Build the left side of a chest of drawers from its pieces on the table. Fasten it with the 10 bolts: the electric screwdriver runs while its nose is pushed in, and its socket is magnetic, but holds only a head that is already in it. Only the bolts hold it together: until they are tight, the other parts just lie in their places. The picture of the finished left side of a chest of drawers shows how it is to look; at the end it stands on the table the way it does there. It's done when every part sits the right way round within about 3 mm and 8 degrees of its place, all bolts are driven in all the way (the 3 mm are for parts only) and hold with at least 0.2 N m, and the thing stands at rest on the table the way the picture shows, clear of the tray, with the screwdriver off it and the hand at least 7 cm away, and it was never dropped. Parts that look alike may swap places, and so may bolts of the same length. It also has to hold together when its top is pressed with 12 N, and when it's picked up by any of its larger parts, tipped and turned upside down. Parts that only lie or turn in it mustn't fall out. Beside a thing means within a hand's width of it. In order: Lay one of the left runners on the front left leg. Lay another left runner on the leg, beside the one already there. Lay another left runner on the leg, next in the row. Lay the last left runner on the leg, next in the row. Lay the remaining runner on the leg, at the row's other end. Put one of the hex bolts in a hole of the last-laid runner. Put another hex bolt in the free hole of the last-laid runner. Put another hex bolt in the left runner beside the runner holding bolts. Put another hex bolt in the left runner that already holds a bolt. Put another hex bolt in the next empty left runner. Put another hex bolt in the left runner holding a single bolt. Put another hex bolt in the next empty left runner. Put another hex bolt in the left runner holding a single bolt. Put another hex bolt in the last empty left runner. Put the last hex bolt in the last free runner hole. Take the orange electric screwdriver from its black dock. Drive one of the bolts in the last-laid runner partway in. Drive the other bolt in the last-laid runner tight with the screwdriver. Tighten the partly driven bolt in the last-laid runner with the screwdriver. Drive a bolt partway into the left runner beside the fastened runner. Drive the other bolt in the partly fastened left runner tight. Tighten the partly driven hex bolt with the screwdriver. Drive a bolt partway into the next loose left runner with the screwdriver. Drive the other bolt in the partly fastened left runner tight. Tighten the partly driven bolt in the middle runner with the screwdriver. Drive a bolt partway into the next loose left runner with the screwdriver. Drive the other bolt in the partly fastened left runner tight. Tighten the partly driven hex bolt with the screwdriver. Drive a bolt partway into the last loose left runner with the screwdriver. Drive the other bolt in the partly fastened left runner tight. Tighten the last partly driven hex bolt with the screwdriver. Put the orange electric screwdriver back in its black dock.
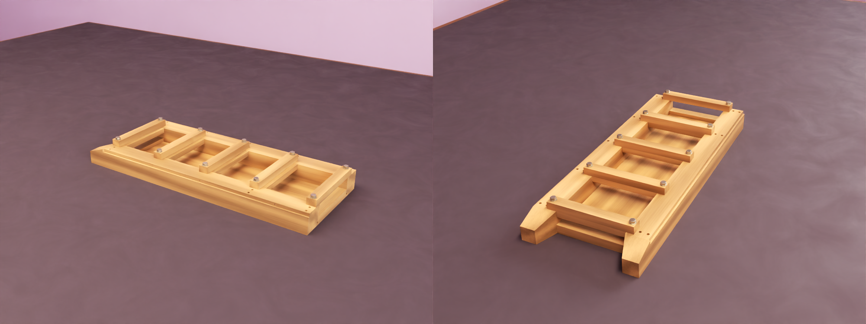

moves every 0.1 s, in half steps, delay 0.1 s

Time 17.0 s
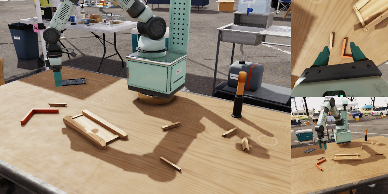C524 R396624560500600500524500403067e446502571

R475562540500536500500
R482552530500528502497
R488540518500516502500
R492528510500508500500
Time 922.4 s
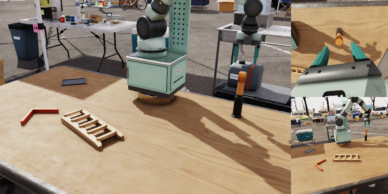C524 R611591542500600501593500464070e546487564

hold
hold
hold
hold
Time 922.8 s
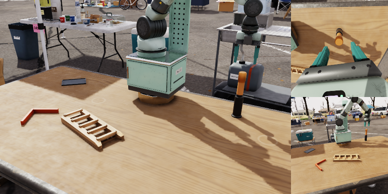C524 R611591542500600501593500464070e546487564

done
